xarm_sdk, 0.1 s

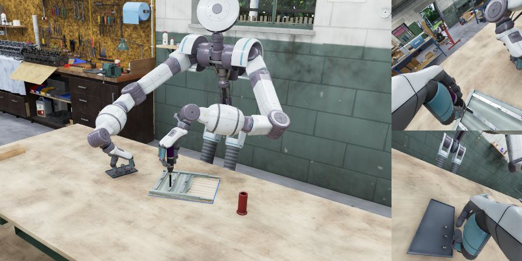R 741 -145 776, 0 0 -100, -83 56 0, 0, tips 24 44 133, 27 73 135, 8 54 92. L 733 155 923, -3 1 -100, -98 21 3, 23, tips 21 -30 153, 34 -72 154, 8 -75 154. Base. Camera 1921 1086 1608, -79 -52 -33, -56 83 3
right.set_servo_cartesian([740.6, -144.8, 776.2, -179.8, 0.0, -123.9])
right.set_gripper_position(0)
right.move_thumb(24.2, 44.0, 132.8)
right.move_index(26.9, 72.6, 135.1)
right.move_middle(8.1, 54.1, 92.4)
left.set_servo_cartesian([733.4, 155.0, 923.3, 178.3, 0.3, -102.1])
left.set_gripper_position(162)
left.move_thumb(20.8, -30.2, 152.7)
left.move_index(33.9, -71.9, 154.3)
left.move_middle(7.8, -74.7, 153.6)
base.move(0.0, 0.0, 0.0)

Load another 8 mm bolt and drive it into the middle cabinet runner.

right.set_servo_cartesian([740.4, -144.8, 776.3, -179.8, 0.1, -123.9])
right.move_thumb(24.5, 44.3, 132.8)
right.move_index(26.9, 72.3, 135.2)
right.move_middle(8.1, 53.3, 91.9)
left.set_servo_cartesian([732.4, 153.3, 923.3, 178.2, 0.4, -102.1])
left.set_gripper_position(54)
left.move_thumb(24.3, -67.1, 139.7)
left.move_index(30.8, -56.0, 148.1)
left.move_middle(7.4, -55.6, 144.0)
base.move(0.0, -0.2, 0.0)
